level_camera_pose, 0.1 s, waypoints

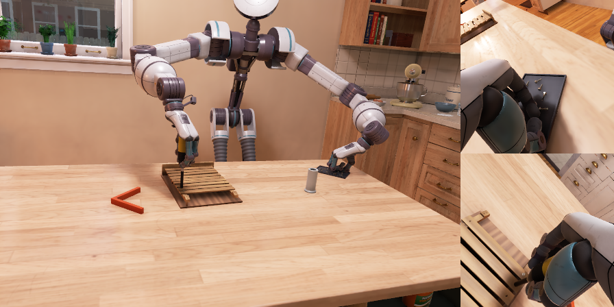R -135 398 1204, -11 99 5, 59 11 -80, 20, tips 22 38 153, 34 78 155, 9 80 154. L 551 538 1610, -3 99 17, 99 0 12, 0, tips 24 -48 133, 28 -68 135, 8 -54 93. Base. Camera 539, 2 29 96, 100 -8 0
R466599551489599505559511420020t500500500i500500500m500500500 L638634652497599517599500512000t500500500i500500500m500500500 B500500500

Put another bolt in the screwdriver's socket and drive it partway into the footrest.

R466599551489599505559511420006t502524492i498491497m499485494 L638634652497598517599500513001i500502500m500500499 B501499500
